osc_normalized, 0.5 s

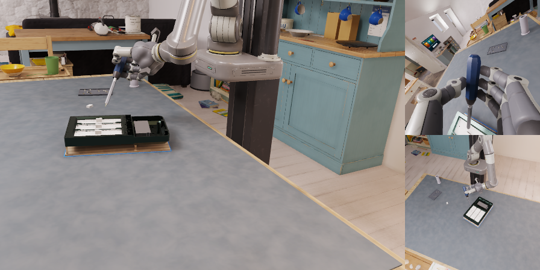R 513 115 220, 46 -83 -33, -78 -20 -59, 21, tips 0 -23 175, 30 22 177, 0 21 178, -30 20 178. Base. Camera 809 1403 490, -40 -84 -37, -91 41 5

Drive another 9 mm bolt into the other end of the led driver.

[0.020, 0.574, 0.081, -0.474, 0.207, 0.651, 0.92, 0.000, 0.000, 0.000, 0.000, 0.000, 0.000, 0.000, -0.006, -0.006, 0.000, 0.000, 0.000, 0.000, 0.000, 0.000]
